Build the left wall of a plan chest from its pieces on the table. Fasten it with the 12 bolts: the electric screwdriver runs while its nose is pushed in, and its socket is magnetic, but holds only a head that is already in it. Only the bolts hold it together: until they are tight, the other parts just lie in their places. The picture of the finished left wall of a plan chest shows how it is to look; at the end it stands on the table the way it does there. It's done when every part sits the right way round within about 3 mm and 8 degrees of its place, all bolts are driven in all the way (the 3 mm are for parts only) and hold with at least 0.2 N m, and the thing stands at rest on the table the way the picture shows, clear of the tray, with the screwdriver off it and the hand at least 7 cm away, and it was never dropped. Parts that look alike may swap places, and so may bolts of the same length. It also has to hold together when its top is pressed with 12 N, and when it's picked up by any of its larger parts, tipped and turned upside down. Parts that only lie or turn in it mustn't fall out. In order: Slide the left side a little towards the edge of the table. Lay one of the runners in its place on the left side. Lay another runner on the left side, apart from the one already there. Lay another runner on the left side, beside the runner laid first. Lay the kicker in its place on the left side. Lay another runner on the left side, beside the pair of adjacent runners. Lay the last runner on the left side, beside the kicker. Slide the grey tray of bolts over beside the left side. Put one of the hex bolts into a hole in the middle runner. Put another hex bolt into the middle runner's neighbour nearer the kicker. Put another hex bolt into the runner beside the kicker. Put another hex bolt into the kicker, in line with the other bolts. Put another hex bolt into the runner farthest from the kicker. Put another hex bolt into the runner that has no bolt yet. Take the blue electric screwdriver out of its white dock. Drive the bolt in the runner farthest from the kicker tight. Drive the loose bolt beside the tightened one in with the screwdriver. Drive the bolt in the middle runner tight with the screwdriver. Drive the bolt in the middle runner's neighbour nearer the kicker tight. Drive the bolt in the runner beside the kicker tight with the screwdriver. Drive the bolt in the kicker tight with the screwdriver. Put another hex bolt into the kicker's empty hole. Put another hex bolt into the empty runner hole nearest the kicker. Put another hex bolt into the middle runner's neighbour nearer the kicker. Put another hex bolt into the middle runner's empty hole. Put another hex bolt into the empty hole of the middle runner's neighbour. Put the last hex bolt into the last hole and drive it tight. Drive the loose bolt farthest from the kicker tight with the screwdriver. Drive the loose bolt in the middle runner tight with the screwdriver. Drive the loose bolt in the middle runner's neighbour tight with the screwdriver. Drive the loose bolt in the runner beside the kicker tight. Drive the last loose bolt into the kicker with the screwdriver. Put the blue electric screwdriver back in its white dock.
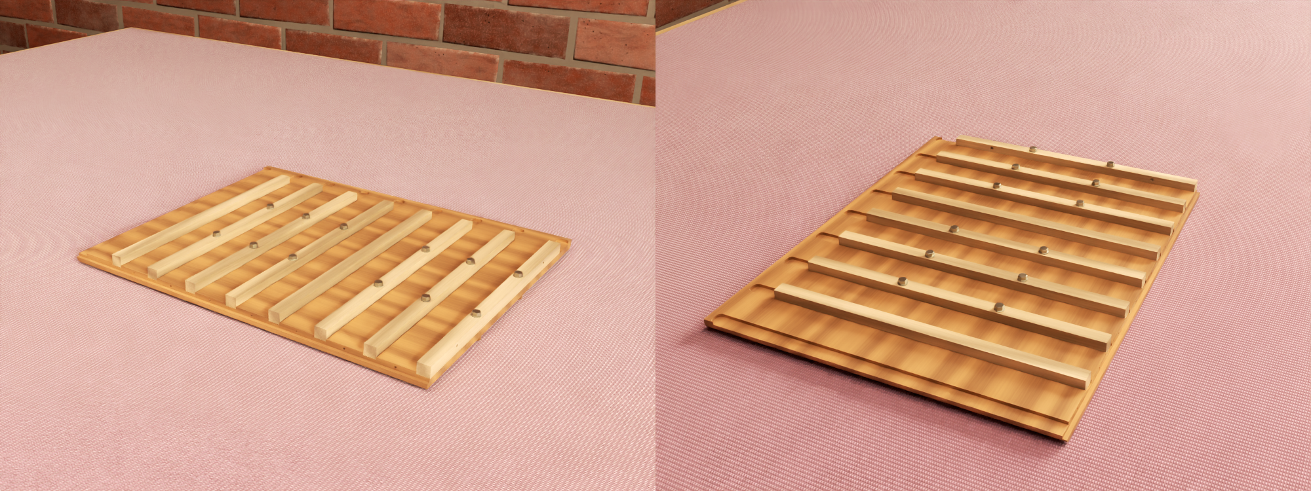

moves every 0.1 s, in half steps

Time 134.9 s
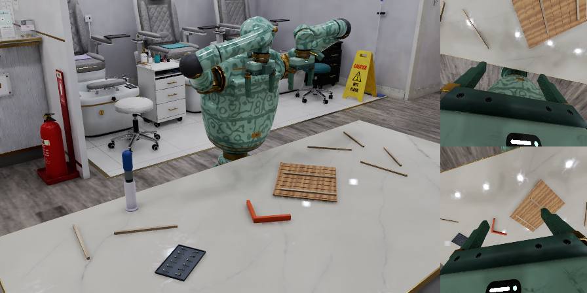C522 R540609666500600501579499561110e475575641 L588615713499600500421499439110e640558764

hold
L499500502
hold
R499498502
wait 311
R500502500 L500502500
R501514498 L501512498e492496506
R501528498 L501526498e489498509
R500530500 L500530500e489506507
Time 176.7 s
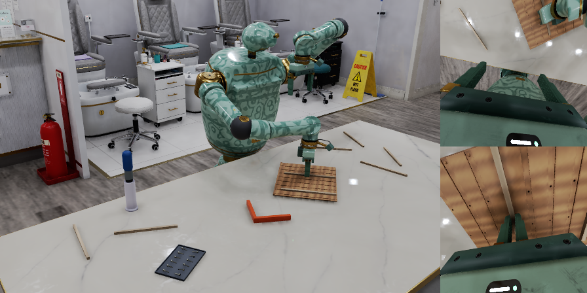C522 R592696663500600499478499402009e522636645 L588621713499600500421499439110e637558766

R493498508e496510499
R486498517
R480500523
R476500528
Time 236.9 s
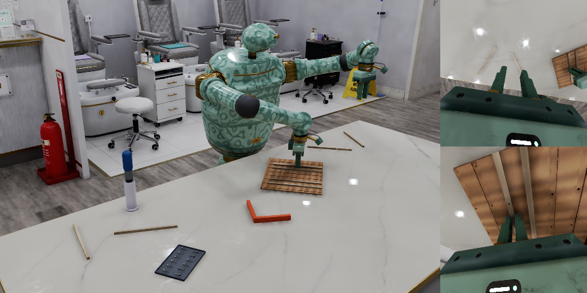C522 R586695685503599511478512403008e527614643 L662633730500600499421499439030e660603798

R496500501493500502500e510486507
R500500500493500502500
R503500499493500502500
R504500501493500502500
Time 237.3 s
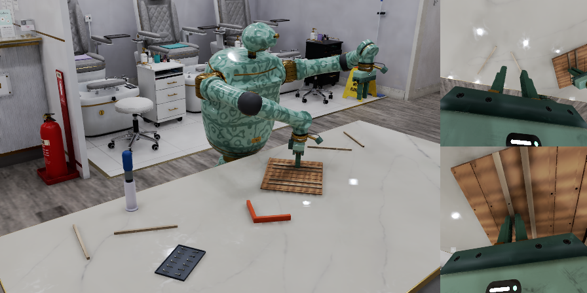C522 R586696685502600506478507403008e529612645 L662633730500600499421499439030e660603798

R502498501493500502500
R499500502491500501500
R499502502491500501500
R499502504493500502500
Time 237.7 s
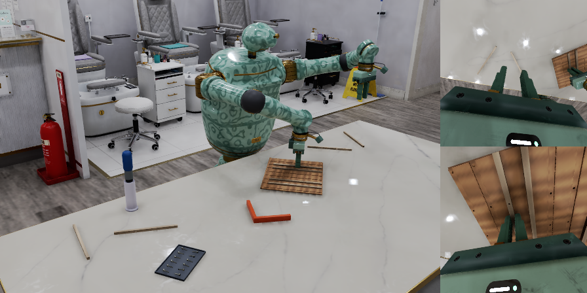C522 R586696685500600500478500403008e532610647 L662633730500600499421499439030e660603798

R499502504496500501500
hold
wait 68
R499500502
R499498502500500500514
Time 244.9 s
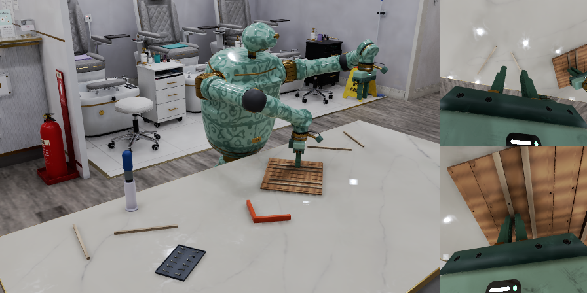C522 R586696685500600498478498403008e533610647 L662633730500600499421499439030e660603798

R499498502500500500512
hold
hold
R498498499
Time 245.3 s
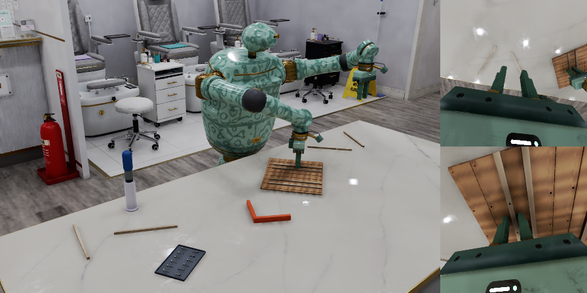C522 R586696685500600498478498403020e533610647 L662633730500600499421499439030e660603798

R497492501
R497482501
R500468500
R500458500 L496502499500502500504
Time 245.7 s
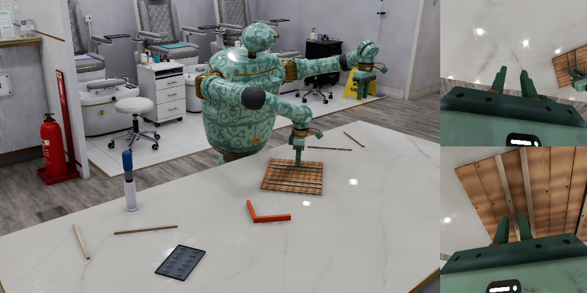C522 R586690685500600498478498403020e532607647 L662633730500600499421499439030e660603798

R490460493 L490514493500504500500
R477466478 L485528483500508500500
R460460460 L474548469500512500500
R447450450 L463562459500516500500
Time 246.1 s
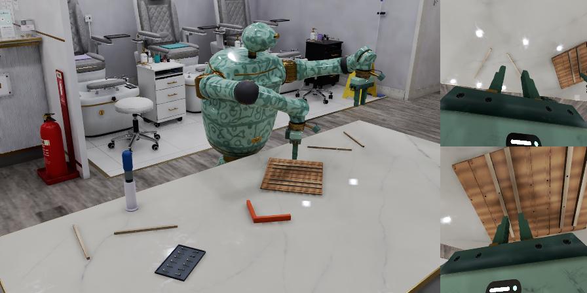C522 R579682679500600498478498403020e525601643 L658641725499600500416499445034e660606795

R439450447 L461570458500520500500
R437452447 L463572459498520499505
R438454443 L466574454498520499500
R440452437 L466574449500520500506
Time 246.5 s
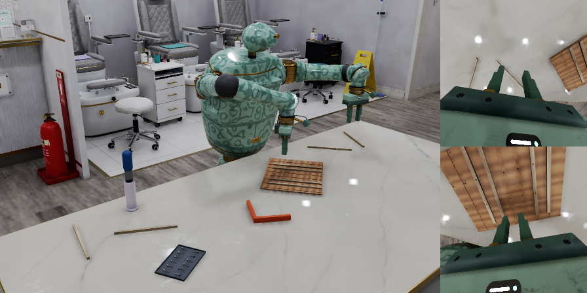C522 R566671666501600498478499403020e507593637 L650658715499600500409499459042e661615786

R439448435 L462574448500518500500
R440446439 L460572448498518499500
R441448442 L459570451498520499500
R443448442 L461568456498520499504
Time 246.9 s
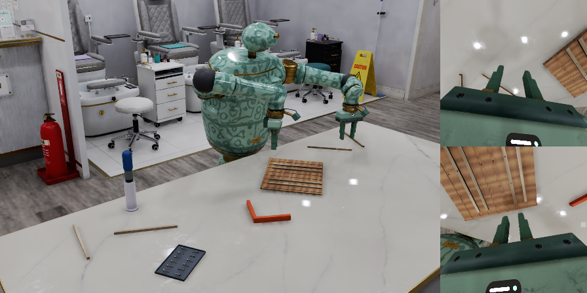C522 R553660653501600499478499403020e487587636 L641674704499600500404499472046e659625774

R445448443 L468562463498516499500
R446448445 L478552470498512499500
R442446444 L486536479498508499500
R438444443e432484523 L489522488498506499500
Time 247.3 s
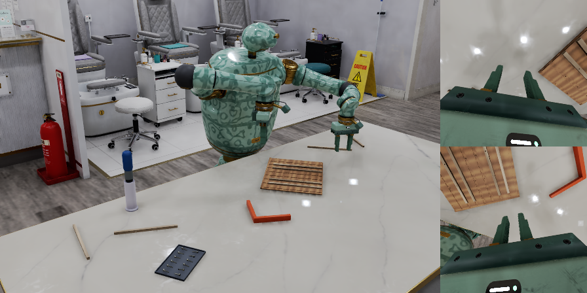C522 R541648641501600499478499403020e471584639 L637684698499600500402499481046e656633768

R437446440 L493510496
R438450438
R436452438e449508515
R436454438e455518511
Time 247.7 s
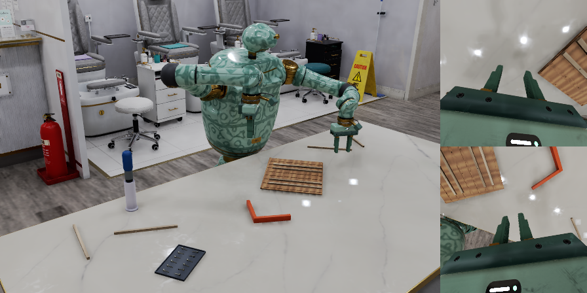C522 R527637628501600499478499402020e458584644 L636685697499600499402499482046e656634767

R445462447
R460470460
R473478473499500502500e489506503
R482486484
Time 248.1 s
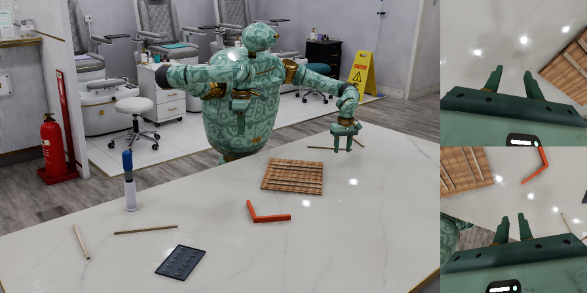C522 R519631620501600499478500402020e452586645 L636685697499600499402499482046e656634767

R490494493
hold
hold
R499498502
hold
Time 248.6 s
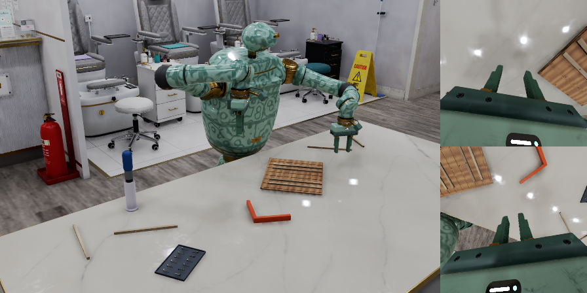C522 R519631619500600499478499403020e452586645 L636685697499600499402499482046e656634767

B499501500
B496507500
B491516500
B485526500
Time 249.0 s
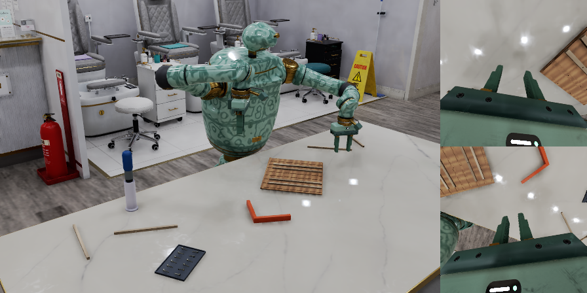C522 R520631622500600499478500403020e453586649 L637685700500600500402500482046e657634771

B480534501
B478538501
B477539500
B478537500
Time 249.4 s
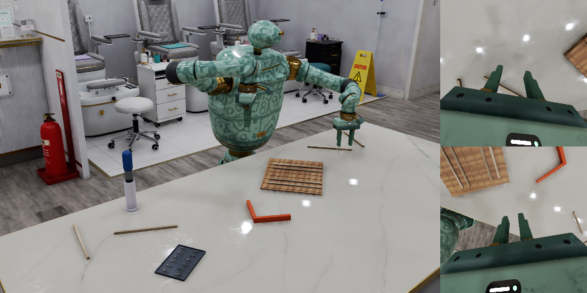C522 R527631640500600499478499402020e460586666 L645685718499600499402499481046e664634788

B482532501
B487524501
B492514500
B496508500
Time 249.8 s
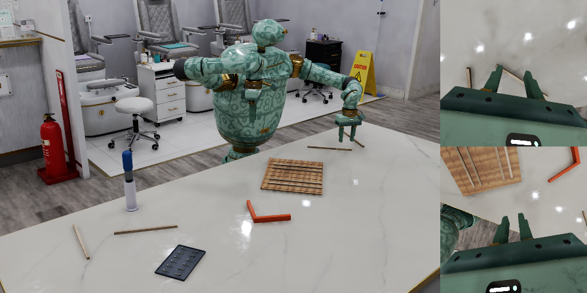C522 R532631652500600499478499402020e465586677 L650685730499600499402499481046e669634799

B497512500
B496523500
B493534500
B491542500
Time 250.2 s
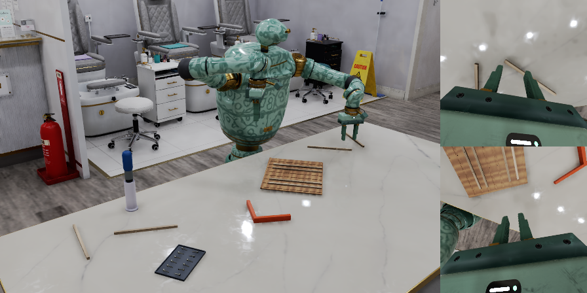C522 R538631658500600499478499402020e472586685 L656685737499600500402499481046e675634807

B491547500
B490548500
B491545500
B492538500
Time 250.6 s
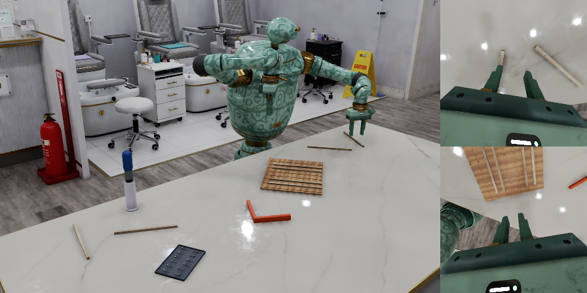C522 R552631675500600499478499402020e485586700 L669685753499600499402499481046e689634823

B494528500
B497517500
hold
hold
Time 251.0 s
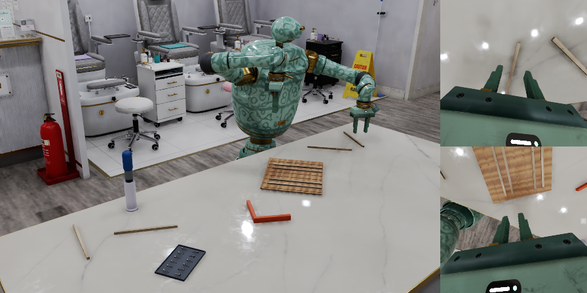C522 R558631681500600499478499402020e491586707 L675685759499600499402499481046e694634829

hold
hold
hold
hold
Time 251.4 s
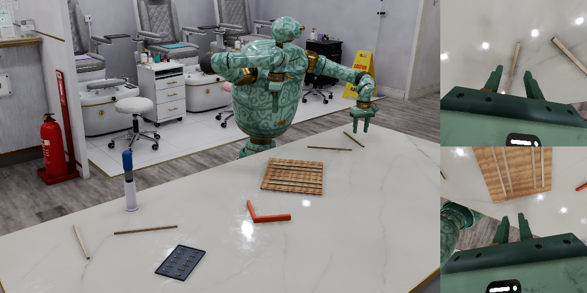C522 R558631681500600499478499402020e491586707 L675685759499600499402499481046e694634829

hold
hold
hold
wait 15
L500500500500500500491
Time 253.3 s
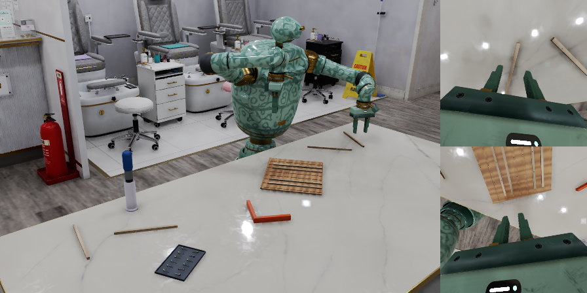C522 R557631681500600499478499402020e490586707 L675685759499600499402499481046e694634829

L500510500
L499524502500500500481
L498540499
L496550499500500500497
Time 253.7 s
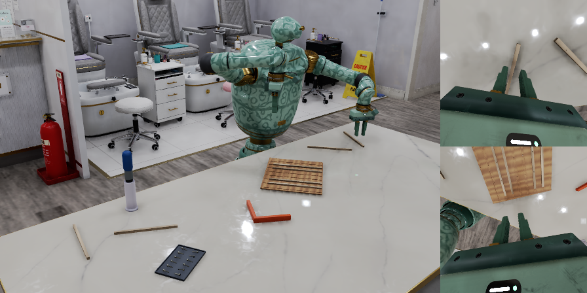C522 R557631681500600499478499402020e490586707 L675690759499600500402499481025e693637829

L496548499
L498536499
L501520503
L501508503
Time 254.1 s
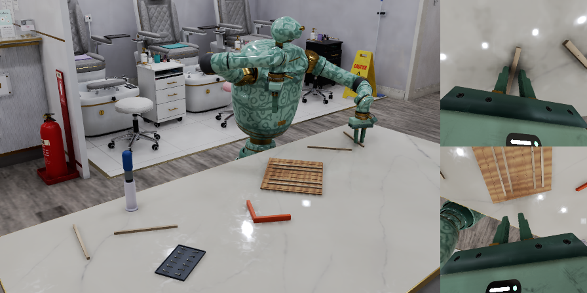C522 R557631681500600499478499402020e490586707 L674698759499600500402499481022e692641829

L502502501
hold
hold
L499500502500500500478
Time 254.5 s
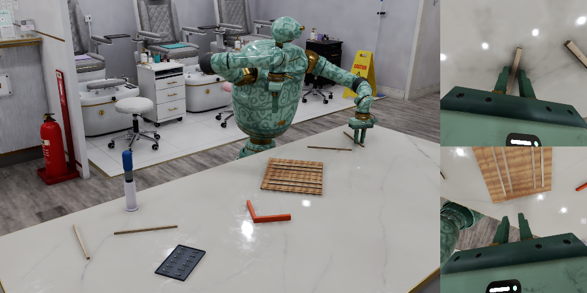C522 R557631681500600499478499402020e490586707 L675699758499600500402499481020e692641829

hold
hold
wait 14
L500496500
L499488502
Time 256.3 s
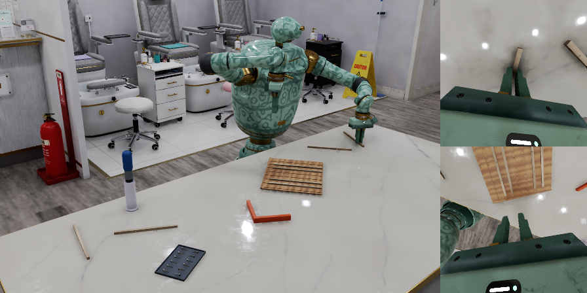C522 R557631681500600499478499402020e490586707 L675698759499600500402499481008e692641829

L496478499
L489468494
L477454486499508502500
L465440478497518503500
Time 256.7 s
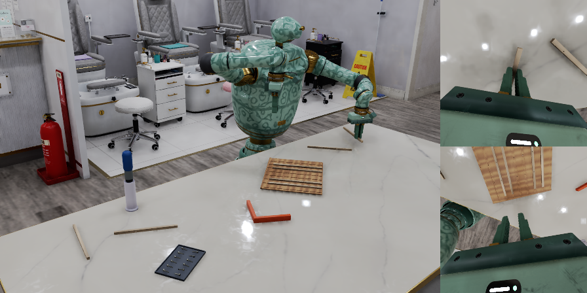C522 R557631681500600499478499402020e490586707 L671690757498600499401498485008e692638827

L451438470493534508500
L440448464488552511500
L439460462484566512500e486514472
L442472463479572512500
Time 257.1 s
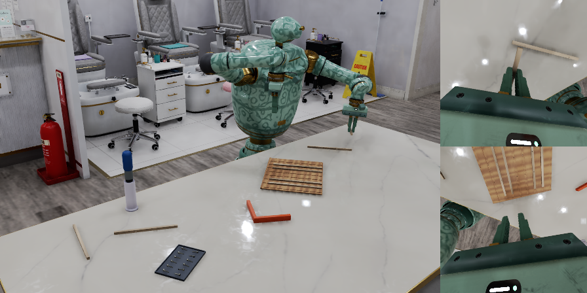C522 R557631681500600499478499402020e490586707 L658680749489599492404491527008e691636821

R511502506503504497505 L444478466478572510500
R529506515507510492500 L441478467474572509500
R549514524514518483500 L441478467473572506500
R569524532522526477500 L443478467469570505500e473536479
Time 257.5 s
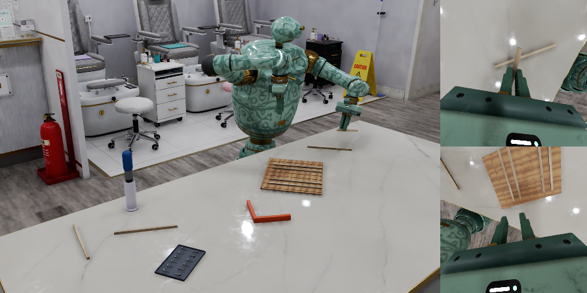C522 R565633684509599506469509405025e492588705 L646675741476595483434497575008e687642816

R585530537527532475507 L444478466468570502500
R596532541529534474500 L444478466464570501500
R601530540532534472505 L444478466463568499500
R599528538534534473500 L441478467461566498500e460538475
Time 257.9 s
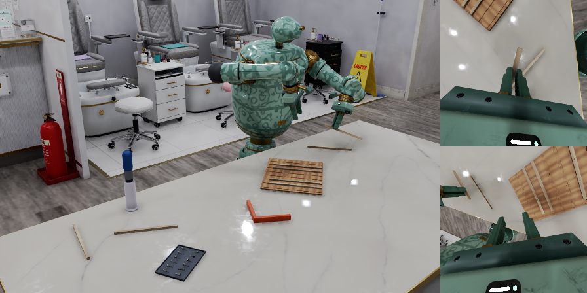C522 R586641692530592523451536421037e499594700 L633670734464589474480520596008e680649810

R596530534537532476505 L439478466459564496500
R591532537538530478500e533534483 L443476467456562494500
R582528534536526480503 L443476467452562491500e455534477
R567522527530522484500e524536491 L443478467452560491500
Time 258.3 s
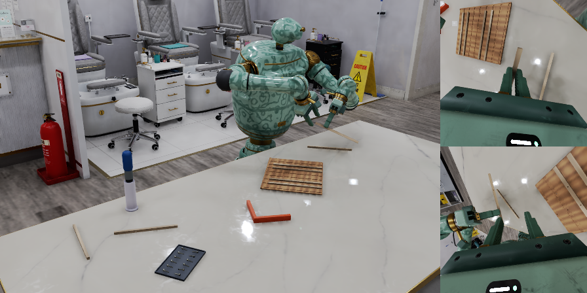C522 R605647699549579538443562445045e507601696 L621665726453581465526551582008e671657804

R550514522523518486500 L443474467453556489500
R533514515516512490500 L449484469453550489500
R521508507508506494500 L462488473461540492500
R509502505 L474490483473526494500
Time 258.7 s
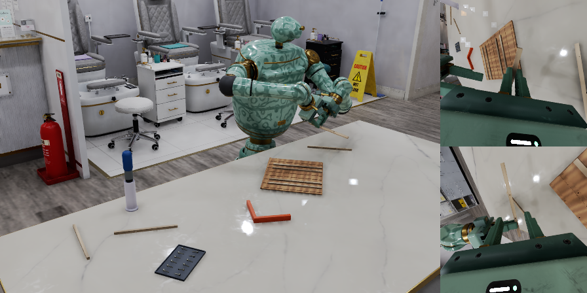C522 R612650702556572542443570456045e511607695 L611662720445573459553569549008e661661801

L483492493483514495500
L494496498492506498500
hold
hold
